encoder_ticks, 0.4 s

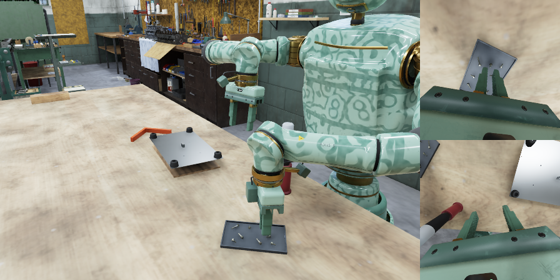R joints 103 32 -85 118 125 -115 105, 448 -97 939, 10 0 -99, 31 -95 3, 55. L joints 78 32 -73 82 105 -110 57, 570 189 794, 0 0 -100, 44 90 0, 12. Torso joints 240. Base. Camera 958 655 1251, -44 -82 -37, -88 48 -2
3217,2411,1077,3387,3466,742,3242,55,2934,2409,1218,2983,3242,792,2695,12,240,0,0,2048

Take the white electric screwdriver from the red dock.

3357,2261,1058,3367,3532,767,3471,55,2936,2409,1218,2985,3244,790,2698,12,239,0,0,2048
